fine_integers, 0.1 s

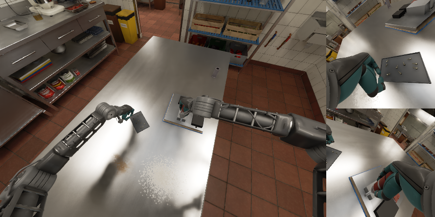R 546 -116 926, -3 0 -100, 98 21 -3, 27, tips 15 26 124, 24 67 125, 6 68 126, -11 43 56. L 573 239 795, -8 4 -100, -88 47 8, 2, tips 18 -35 107, 18 -59 108, 7 -44 74, -10 -40 66. Base. Head 1 58. Camera 228 1 1476, 52 1 -85, 1 -100 0
54595,-11586,92607,-19646,-24268,287,2681,1526,2587,12430,2423,6715,12513,640,6822,12556,-1055,4293,5572,57312,23872,79463,15843,-26560,-1074,192,1752,-3467,10657,1814,-5936,10794,666,-4382,7448,-1005,-4041,6600,0,0,0,121,10200

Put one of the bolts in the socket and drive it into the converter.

54485,-11539,92759,-19659,-24277,273,1155,1822,5682,11241,2177,5216,12023,560,5339,12030,-1051,4292,5569,57343,23865,79466,15846,-26562,-1072,189,1728,-3519,10618,1800,-5965,10771,663,-4391,7468,-1003,-4041,6610,6,-2,1,133,10204
